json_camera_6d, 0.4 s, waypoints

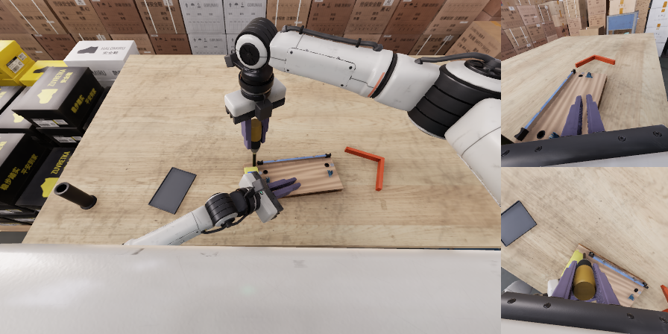R 12 -74 554, 0 52 86, 87 -42 25, 34. L 134 52 606, 77 -17 61, 51 73 -44, 10. Base. Camera 599, 0 -52 -85
{"right": {"position": [0.012, -0.074, 0.554], "rotation": [-0.487, -0.748, 0.451, 0.874, -0.418, 0.249], "gripper": 0.034}, "left": {"position": [0.134, 0.052, 0.606], "rotation": [0.371, -0.658, -0.655, 0.515, 0.733, -0.445], "gripper": 0.010}, "base": [0.000, 0.000, 0.000]}

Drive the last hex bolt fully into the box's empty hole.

{"right": {"position": [0.012, -0.074, 0.555], "rotation": [-0.486, -0.749, 0.450, 0.874, -0.416, 0.251], "gripper": 0.024}, "left": {"position": [0.133, 0.052, 0.606], "rotation": [0.371, -0.659, -0.655, 0.515, 0.733, -0.445], "gripper": 0.010}, "base": [0.000, 0.000, -0.001]}
